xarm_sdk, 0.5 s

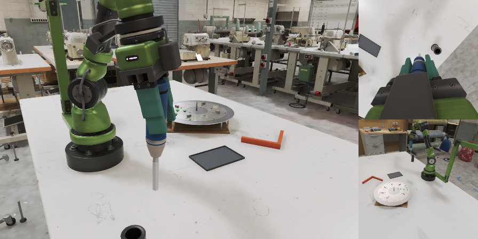R 15 -402 254, 18 -9 -98, -73 -68 -7, 37. Camera -172 -743 401, 51 79 -35, 84 -54 1
arm.set_servo_cartesian([14.8, -401.7, 254.4, -176.1, -10.9, -47.7])
arm.set_gripper_position(333)

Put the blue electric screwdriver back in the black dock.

arm.set_servo_cartesian([-53.5, -443.9, 252.2, -180.0, -14.9, -56.8])
arm.set_gripper_position(4)
